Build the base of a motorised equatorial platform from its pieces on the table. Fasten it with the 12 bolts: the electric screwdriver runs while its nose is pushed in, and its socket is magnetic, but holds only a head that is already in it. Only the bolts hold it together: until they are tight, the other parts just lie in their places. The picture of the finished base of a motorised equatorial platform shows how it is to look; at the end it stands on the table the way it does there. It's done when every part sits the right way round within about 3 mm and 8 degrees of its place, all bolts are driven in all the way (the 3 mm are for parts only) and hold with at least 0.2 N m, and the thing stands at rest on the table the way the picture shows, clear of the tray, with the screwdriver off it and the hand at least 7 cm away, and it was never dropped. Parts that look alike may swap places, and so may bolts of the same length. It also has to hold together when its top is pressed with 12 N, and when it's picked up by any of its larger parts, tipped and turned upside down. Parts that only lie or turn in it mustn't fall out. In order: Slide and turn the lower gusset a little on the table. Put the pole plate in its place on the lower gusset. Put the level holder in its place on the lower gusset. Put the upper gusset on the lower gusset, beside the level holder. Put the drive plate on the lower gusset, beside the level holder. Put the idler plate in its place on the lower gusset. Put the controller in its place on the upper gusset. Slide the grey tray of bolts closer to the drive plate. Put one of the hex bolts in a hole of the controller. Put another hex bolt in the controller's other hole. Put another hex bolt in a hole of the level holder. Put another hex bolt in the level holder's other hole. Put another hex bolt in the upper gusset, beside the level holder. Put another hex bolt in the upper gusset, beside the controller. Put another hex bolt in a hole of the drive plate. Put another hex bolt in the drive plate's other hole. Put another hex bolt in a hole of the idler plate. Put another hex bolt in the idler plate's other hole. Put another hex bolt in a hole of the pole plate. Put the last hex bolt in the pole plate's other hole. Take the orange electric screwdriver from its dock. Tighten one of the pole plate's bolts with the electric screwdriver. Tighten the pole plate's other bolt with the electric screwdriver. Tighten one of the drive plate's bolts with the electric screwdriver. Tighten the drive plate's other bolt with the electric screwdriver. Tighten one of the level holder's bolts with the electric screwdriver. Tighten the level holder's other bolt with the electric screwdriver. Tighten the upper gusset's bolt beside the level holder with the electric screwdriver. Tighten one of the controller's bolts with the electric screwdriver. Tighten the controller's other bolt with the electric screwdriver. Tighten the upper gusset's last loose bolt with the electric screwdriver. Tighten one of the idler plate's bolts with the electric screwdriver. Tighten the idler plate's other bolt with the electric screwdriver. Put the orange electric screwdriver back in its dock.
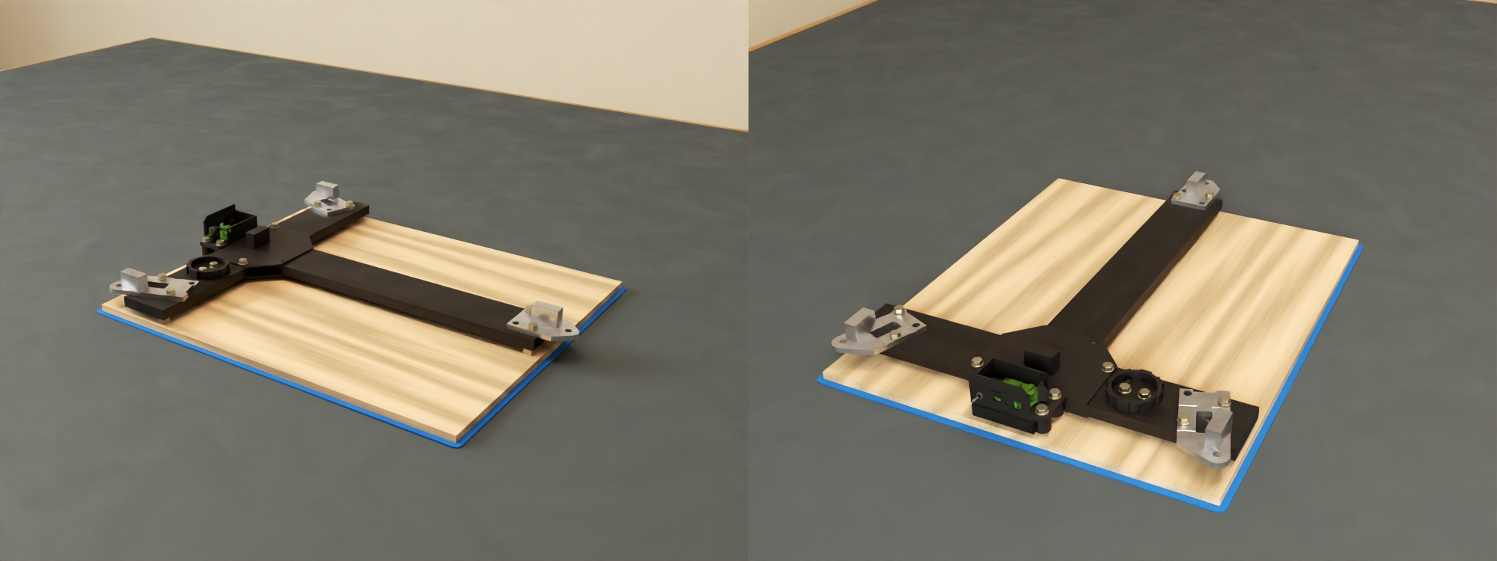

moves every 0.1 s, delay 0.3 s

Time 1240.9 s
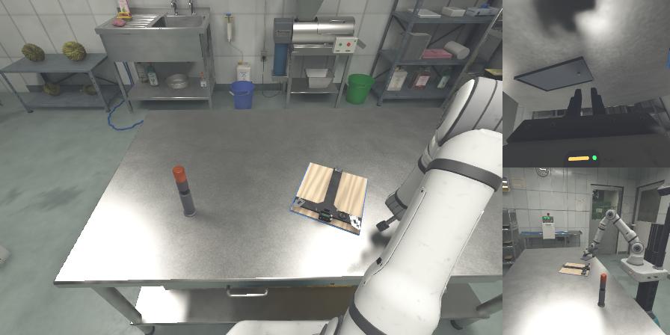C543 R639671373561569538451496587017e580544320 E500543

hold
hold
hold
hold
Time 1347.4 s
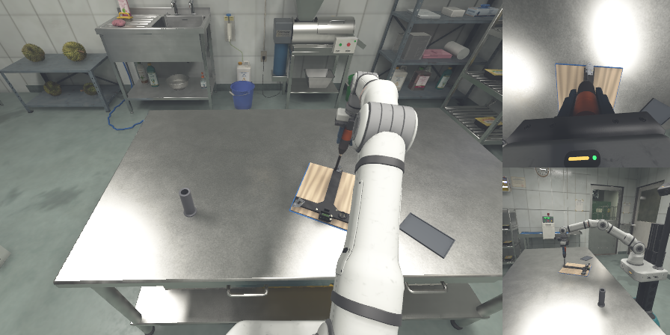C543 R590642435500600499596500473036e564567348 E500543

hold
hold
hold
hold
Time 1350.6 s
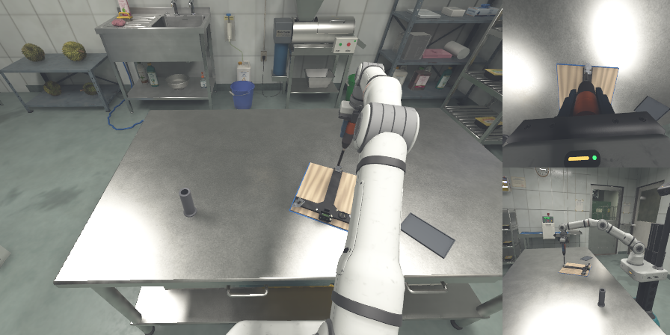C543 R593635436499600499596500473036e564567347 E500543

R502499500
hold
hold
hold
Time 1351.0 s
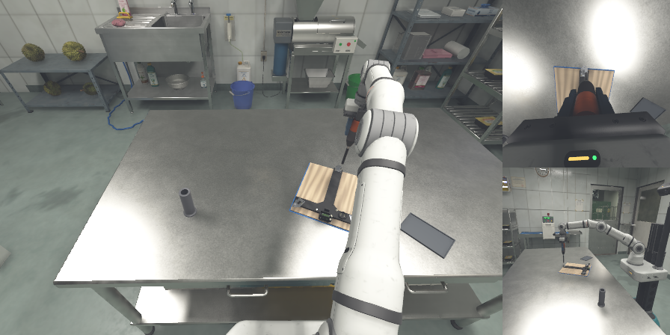C543 R596634437499600499596500473036e567571349 E500543

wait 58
R500501499
R500504498
R500507497
R499509497
R499508498
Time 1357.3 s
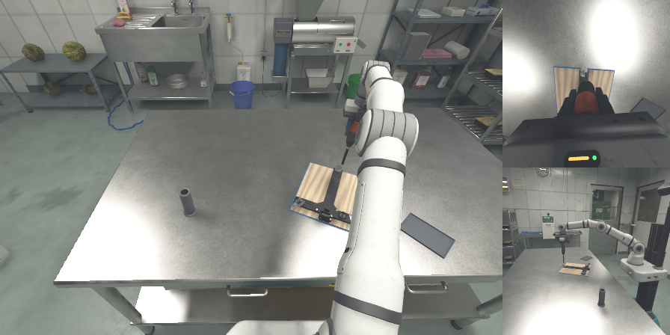C543 R596635437499600499596500473036e567571349 E500543

R499506499
R500503499
R500502499
R500501499
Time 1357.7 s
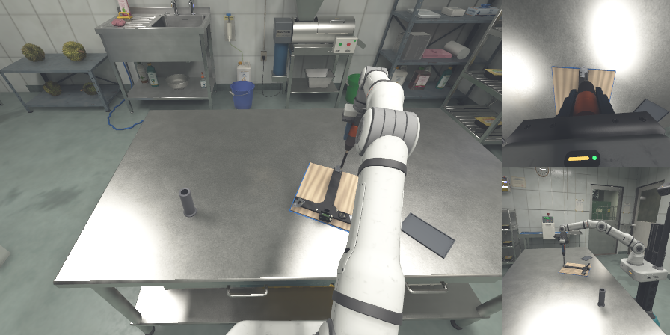C543 R596639436499600499596500473036e567570348 E500543

R500501499
hold
R501501499
hold
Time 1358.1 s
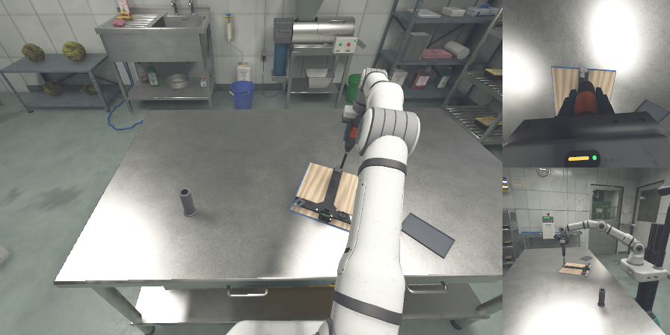C543 R596640436500600499596500473036e567570348 E500543

hold
R500502499
R500503499
R500503499
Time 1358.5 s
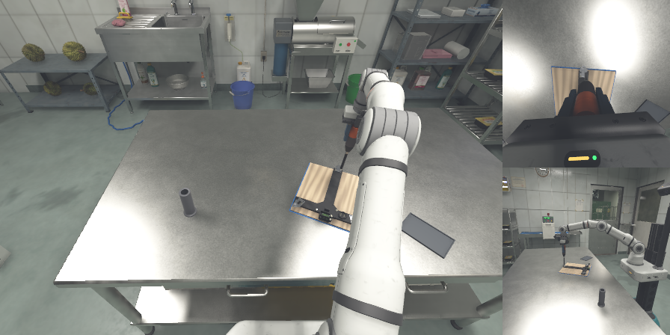C543 R596640436499600499596501473036e567570348 E500543

R500504500
R500505500
R500506500
hold
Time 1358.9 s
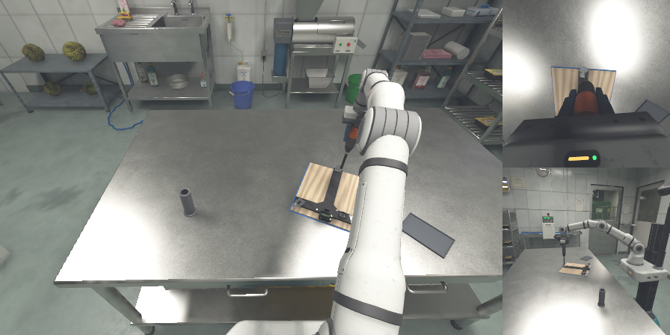C543 R596640436499600499596501473036e567569348 E500543

R499505500
R499505501
hold
hold
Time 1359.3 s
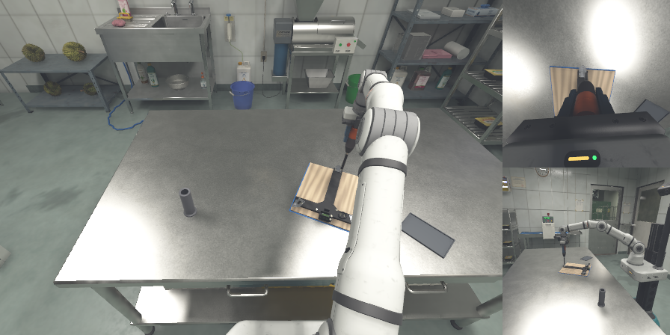C543 R596641436500600498596500473036e567570349 E500543

hold
hold
R499504500
hold
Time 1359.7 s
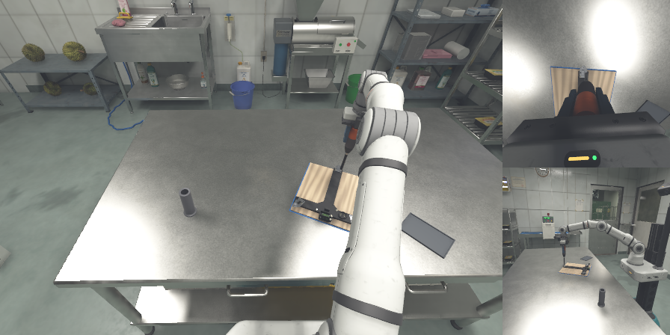C543 R596641436499600499596500473036e567570348 E500543

hold
R500504500
hold
hold
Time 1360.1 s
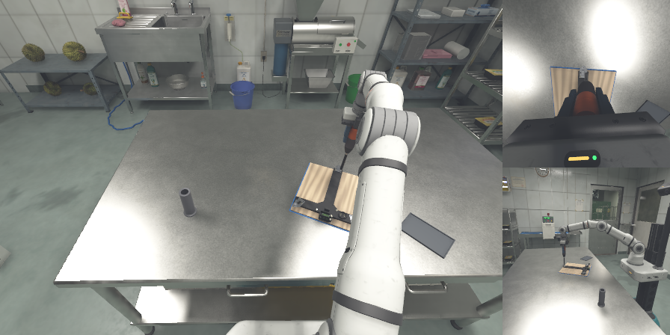C543 R596641436500600499596500473036e567570348 E500543

hold
hold
hold
hold
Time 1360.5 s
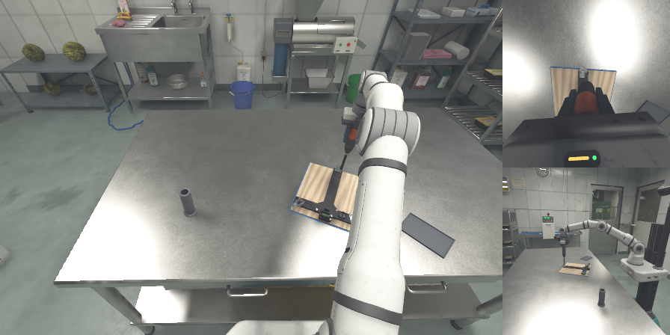C543 R596641436500600499596500473036e567570348 E500543

hold
R500504500
hold
hold
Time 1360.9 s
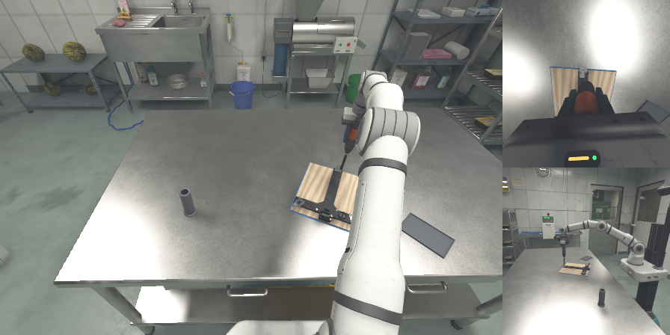C543 R596641436500600499596500473036e567570348 E500543

hold
hold
hold
R500504500
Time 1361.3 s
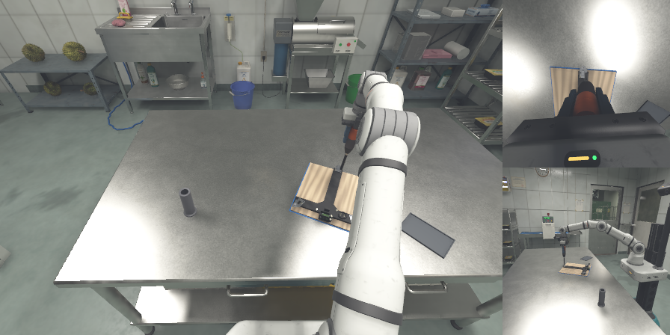C543 R596642436499600499596500473036e567570348 E500543

hold
hold
hold
R500504500
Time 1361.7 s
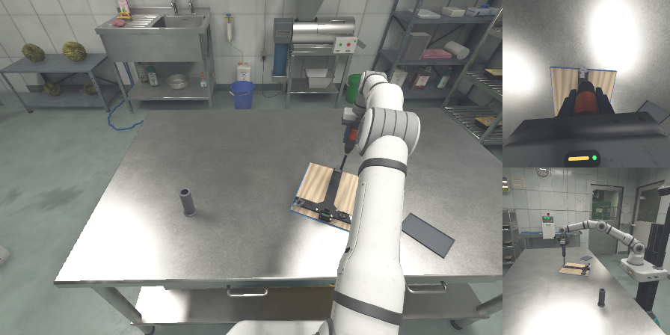C543 R596642436499600499596500473036e567570349 E500543

hold
hold
hold
hold
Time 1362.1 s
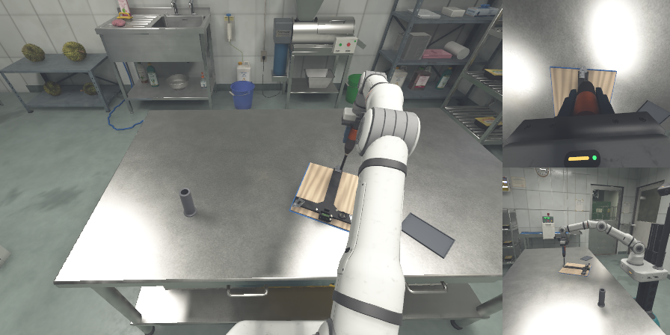C543 R596642436499600499596500473036e567570349 E500543

hold
hold
hold
hold
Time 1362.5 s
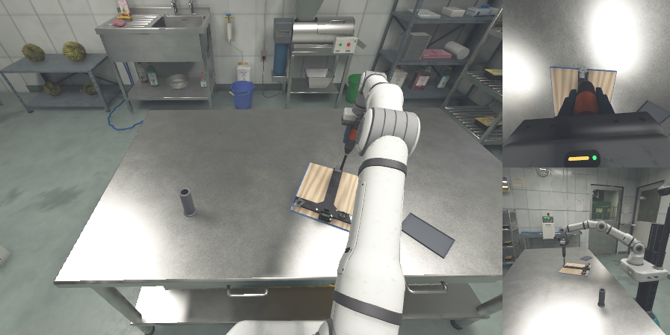C543 R596642436499600499596500473036e567570349 E500543

hold
hold
hold
hold
